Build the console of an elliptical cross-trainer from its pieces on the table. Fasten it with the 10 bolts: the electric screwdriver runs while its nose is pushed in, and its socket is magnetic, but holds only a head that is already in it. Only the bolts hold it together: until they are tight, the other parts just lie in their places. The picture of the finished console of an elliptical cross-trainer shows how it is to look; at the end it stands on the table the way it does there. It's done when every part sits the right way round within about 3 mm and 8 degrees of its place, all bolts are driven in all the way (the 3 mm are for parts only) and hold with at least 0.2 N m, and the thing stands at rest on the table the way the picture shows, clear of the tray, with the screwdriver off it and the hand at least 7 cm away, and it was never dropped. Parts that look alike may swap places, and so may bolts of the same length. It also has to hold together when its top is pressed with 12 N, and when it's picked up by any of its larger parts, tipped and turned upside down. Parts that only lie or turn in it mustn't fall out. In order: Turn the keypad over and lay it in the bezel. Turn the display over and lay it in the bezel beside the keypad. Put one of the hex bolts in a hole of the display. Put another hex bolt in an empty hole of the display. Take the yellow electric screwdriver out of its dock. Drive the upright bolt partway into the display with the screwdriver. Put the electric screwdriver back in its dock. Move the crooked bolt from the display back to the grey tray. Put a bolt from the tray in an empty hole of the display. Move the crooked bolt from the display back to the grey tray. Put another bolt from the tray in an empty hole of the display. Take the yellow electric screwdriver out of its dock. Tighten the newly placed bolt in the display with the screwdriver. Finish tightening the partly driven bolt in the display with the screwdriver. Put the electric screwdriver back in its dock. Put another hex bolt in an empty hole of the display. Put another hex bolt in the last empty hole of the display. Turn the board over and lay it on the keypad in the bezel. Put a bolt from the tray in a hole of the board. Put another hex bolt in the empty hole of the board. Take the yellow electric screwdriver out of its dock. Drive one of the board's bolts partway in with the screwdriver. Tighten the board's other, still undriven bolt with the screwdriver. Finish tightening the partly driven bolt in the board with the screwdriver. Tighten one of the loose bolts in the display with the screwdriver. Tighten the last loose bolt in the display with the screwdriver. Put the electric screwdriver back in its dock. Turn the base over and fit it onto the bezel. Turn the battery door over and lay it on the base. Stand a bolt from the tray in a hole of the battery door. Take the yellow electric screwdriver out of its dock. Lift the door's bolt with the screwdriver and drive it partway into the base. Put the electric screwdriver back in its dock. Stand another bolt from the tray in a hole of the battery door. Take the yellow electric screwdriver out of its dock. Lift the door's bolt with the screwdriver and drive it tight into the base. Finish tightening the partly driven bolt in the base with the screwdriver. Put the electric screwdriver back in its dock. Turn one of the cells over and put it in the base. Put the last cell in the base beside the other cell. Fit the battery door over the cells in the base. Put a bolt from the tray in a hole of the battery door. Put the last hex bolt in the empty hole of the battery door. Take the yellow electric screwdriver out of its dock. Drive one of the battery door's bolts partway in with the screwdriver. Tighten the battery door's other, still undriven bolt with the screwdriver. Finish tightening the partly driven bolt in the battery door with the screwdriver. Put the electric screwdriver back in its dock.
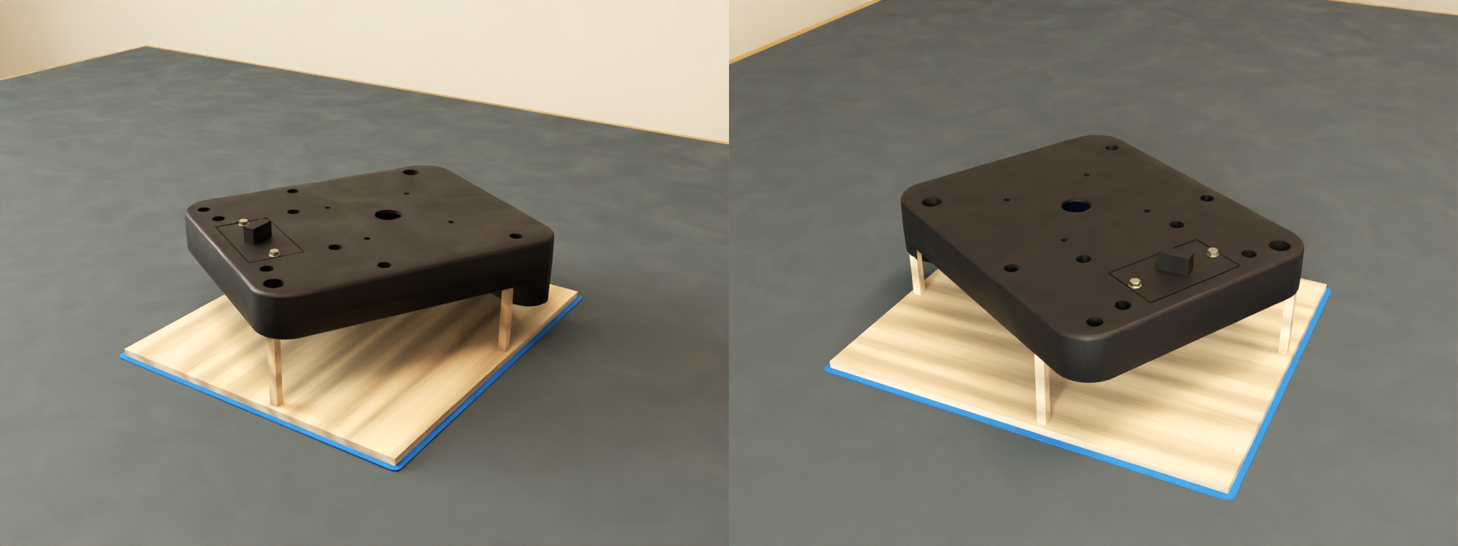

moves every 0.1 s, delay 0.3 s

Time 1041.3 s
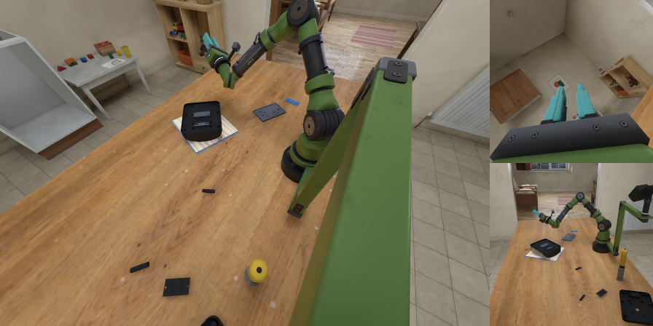C554 R459561461460464584566553554023e539530401

R525526497489514496500
R525527496489514496500
R525528494489514495500
R525528491489514495500e498503502
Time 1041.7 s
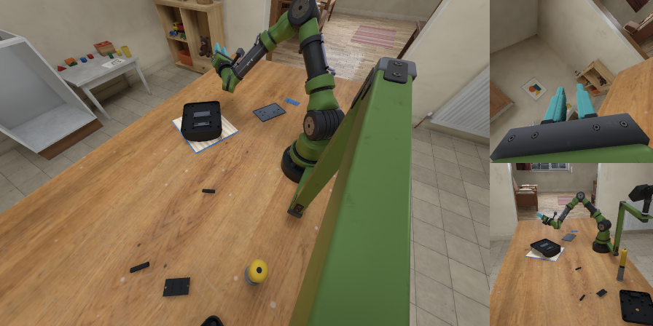C554 R470571462479481596577557529023e539530401

R526528489488513495500
R528527487488513495500
R528525485488513495500e497499498
R527527483488513494500
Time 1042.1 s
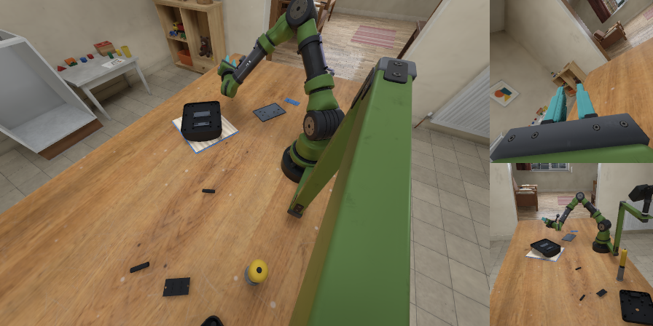C554 R483585458501500600585553499023e538530401

R526528482488513494500
R525527480488512494500e497505503
R525525477487512494500
R524526475487512494500e495504501
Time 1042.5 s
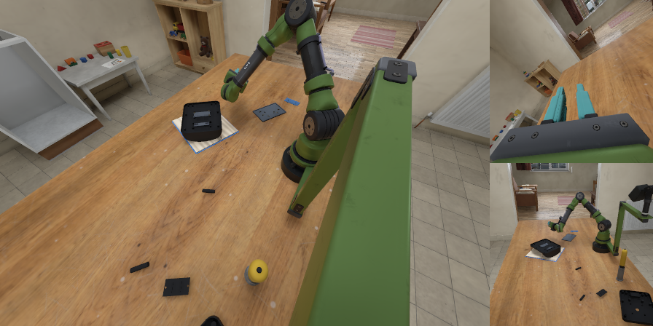C554 R493595452518516597587544477023e536530401

R524525473487512494500
R526524470487512493500
R526521469488511493500e493503500
R524520469488511494500
